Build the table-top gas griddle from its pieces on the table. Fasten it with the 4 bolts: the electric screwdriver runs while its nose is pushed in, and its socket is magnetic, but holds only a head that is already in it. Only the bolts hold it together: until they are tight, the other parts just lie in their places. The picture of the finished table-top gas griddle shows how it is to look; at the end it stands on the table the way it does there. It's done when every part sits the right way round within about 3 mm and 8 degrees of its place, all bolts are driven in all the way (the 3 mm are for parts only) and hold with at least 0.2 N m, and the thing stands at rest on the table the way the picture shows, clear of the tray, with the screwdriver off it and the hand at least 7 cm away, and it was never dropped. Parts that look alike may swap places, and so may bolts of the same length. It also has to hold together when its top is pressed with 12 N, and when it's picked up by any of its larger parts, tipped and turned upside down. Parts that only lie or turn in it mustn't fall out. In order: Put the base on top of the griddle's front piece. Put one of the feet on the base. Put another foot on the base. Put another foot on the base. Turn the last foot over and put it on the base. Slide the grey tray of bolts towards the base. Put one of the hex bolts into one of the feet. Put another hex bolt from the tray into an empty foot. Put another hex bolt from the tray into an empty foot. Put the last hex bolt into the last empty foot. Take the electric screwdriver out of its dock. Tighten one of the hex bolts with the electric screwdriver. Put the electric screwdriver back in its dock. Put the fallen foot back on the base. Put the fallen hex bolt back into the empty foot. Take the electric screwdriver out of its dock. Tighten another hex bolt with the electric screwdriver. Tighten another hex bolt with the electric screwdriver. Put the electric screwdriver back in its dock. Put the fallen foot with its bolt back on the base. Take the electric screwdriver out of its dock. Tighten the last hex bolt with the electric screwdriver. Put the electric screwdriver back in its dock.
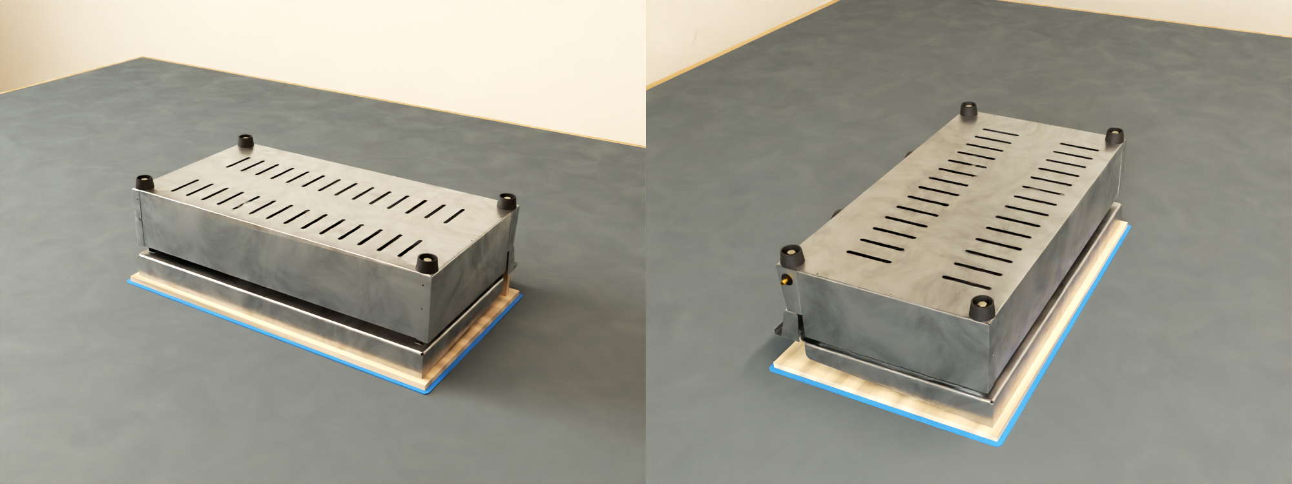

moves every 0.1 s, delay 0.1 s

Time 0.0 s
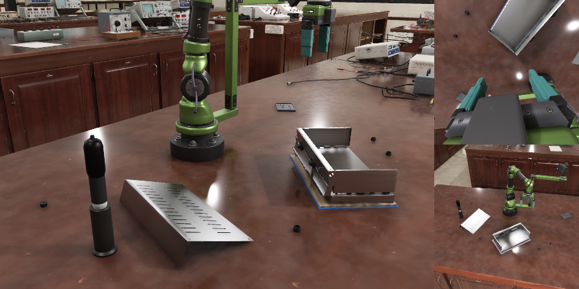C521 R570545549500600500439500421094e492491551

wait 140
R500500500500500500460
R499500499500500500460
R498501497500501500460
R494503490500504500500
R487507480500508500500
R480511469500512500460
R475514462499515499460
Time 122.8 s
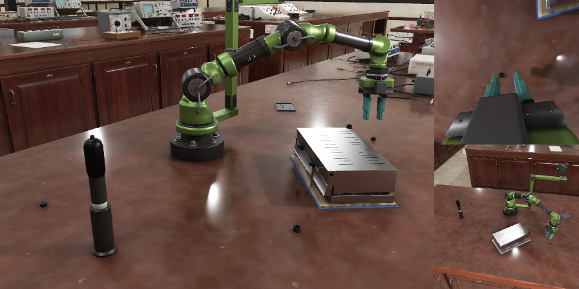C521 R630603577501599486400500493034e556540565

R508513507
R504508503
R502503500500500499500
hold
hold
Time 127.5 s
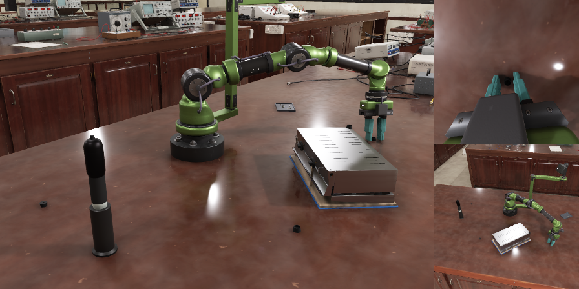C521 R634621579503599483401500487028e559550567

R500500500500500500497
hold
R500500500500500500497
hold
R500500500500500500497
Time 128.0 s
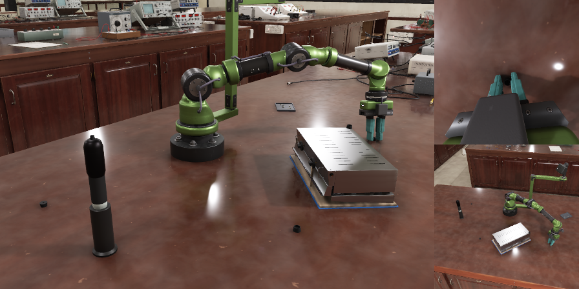C521 R634621579503599483401500487022e559550567

hold
R500500500500500500497
hold
R500500500500500500497
hold
R500500500500500500497
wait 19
R500499500
R499495499
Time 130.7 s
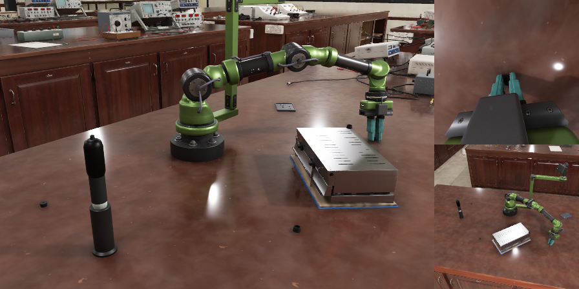C521 R634621579502599483401500487016e559550567

R497488498500501500500
R490483495500504500500
R479481489500509500500e489460485
R468481482500513500500
R461481478500516501500
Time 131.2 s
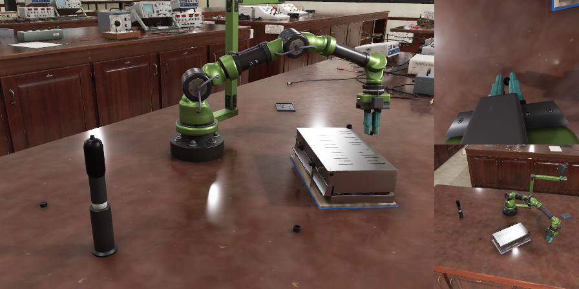C521 R625613574501599483400501499016e554534562

R457482477500517501500
R456483476500518501500
R456484477500518501500
R456484478500518501500
R456483478500518500500
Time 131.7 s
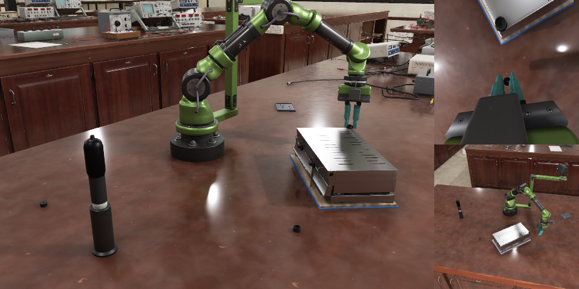C521 R602604562495599484405500531016e538512554

R457482477500518500500
R457482476500518501500
R457483476500519501500
R457483476500519501500
R457483476500518501500
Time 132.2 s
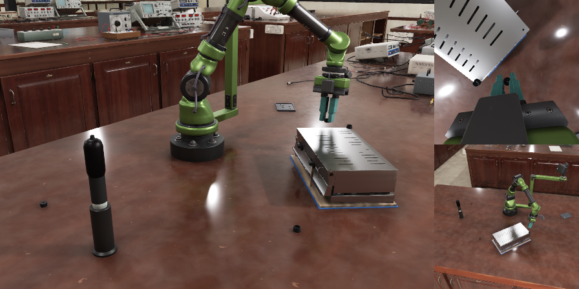C521 R579595549491599486420501560016e518498550

R459484477500517501500
R462487479500516501500
R469493483500514501500
R480502489500509501500
R490506494500504501500
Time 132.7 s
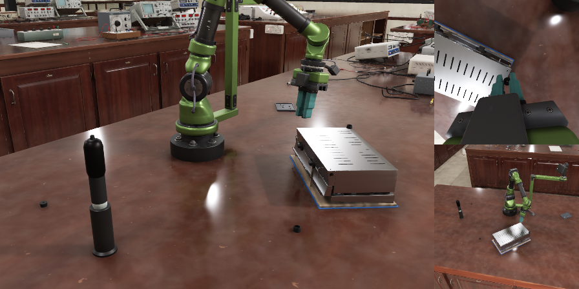C521 R562590539487599490438500579016e503493549

R496505498
R499503499
hold
hold
hold
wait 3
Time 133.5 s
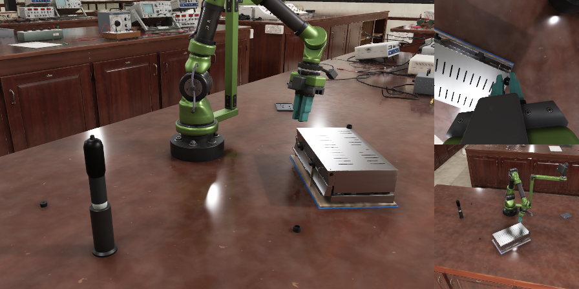C521 R561592539486599490439500579016e503493549

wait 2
R500501500
R500502500
R500507500
R500512500
R499513500
R499510500
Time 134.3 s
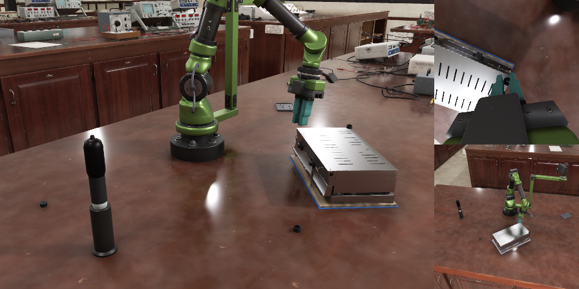C521 R561596539486599490439500579016e506493549

R500506500
hold
hold
R500500500500500500511
hold
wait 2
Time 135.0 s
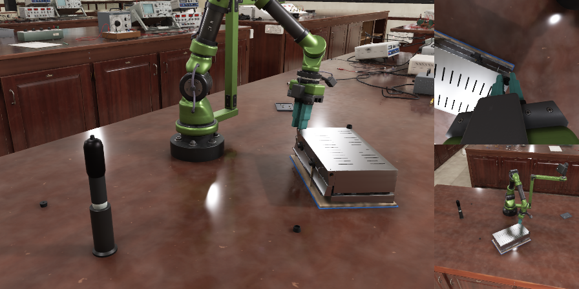C521 R561597539487599490439500579016e507494549

hold
hold
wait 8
R500498500500500500508
R499492500
R499486500
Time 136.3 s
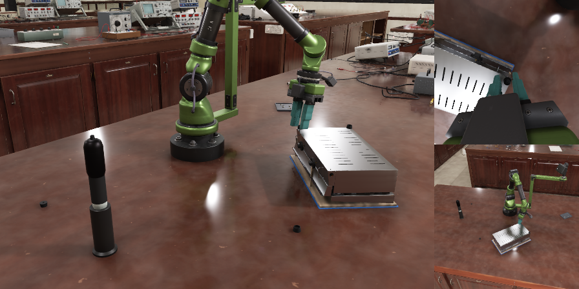C521 R560596539486599490439500579027e506493549

R500485500
R501488500
R500493500
hold
R500500500
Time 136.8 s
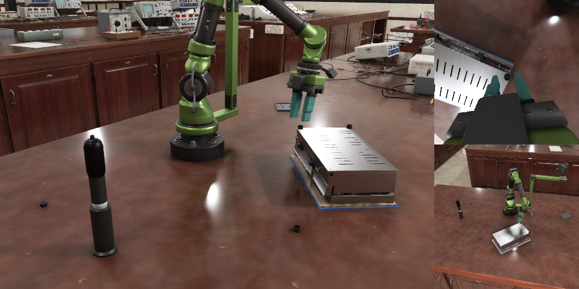C521 R560591539487599490439500579035e503493549

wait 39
R500499498
R501498496500499500500
R505496486500495500500
R510492475500491500500
R512490463500487500500
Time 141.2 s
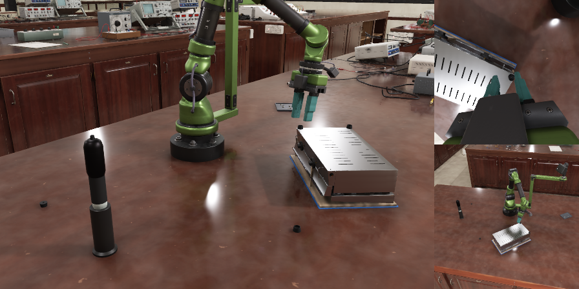C521 R563589533487599489434500575035e504493548

R512490454500484500500
R510492448500483500500
R507495446500483500500
R503498446499483500500
R500501446499484500500
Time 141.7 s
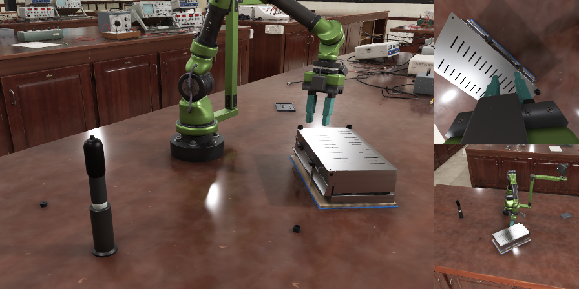C521 R567586506491599485414500551035e508495542

R497504447500484500500
R494506447500484500500
R490508448500484500500
R488510449500485499500
R485511449499486499500e500508475
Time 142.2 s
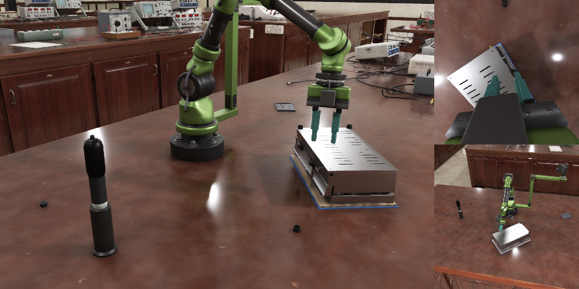C521 R564589478496599484403500525035e512498532

R482512451499486500500
R479514453499486500500
R478516455500486500500
R476519458500487500500
R475520460499488500500
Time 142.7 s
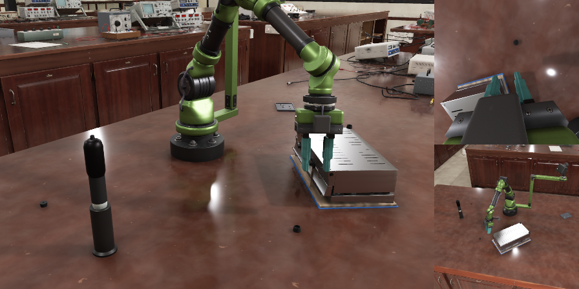C521 R553597453500599483400500500035e511504517

R477521466499489500500
R481522474500492500500
R489518484500495500500
R495513493
R498507498
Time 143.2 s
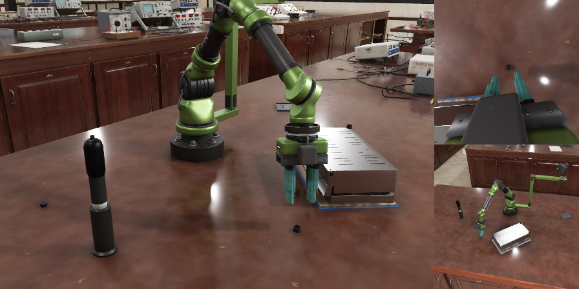C521 R545607441502599483401500487035e510509507

hold
R500500500
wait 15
R500501499
R500506498
R499513496
